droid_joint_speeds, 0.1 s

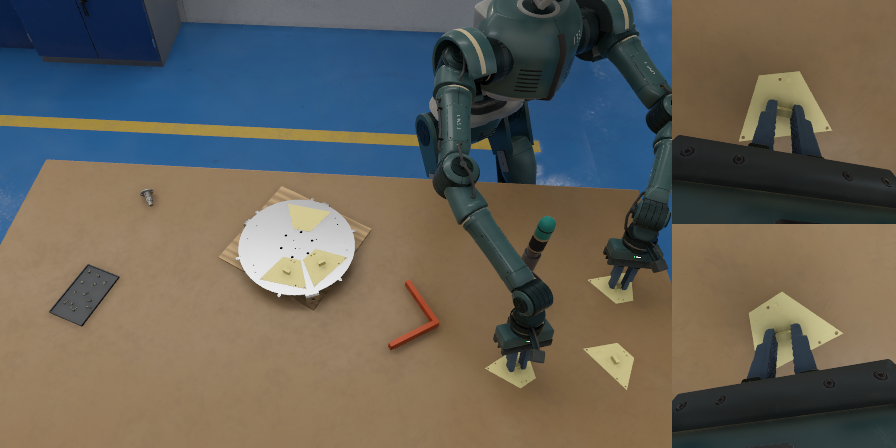R joints 78 35 -92 39 -94 63 19, 657 -395 18, 25 -6 -97, -22 -98 0, 18. L joints 77 0 -91 52 -105 67 22, 593 -43 18, 22 -14 -97, -54 -84 0, 17. Torso joints 325. Base. Camera 929 -966 1173, -55 26 -80, 43 90 0

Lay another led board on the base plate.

[0.02, 0.01, 0.00, 0.03, 0.00, 0.02, 0.01, 0.90, 0.02, 0.01, 0.01, 0.02, 0.01, 0.02, 0.01, 0.90, 0.000, 0.000, 0.000, 0.00]
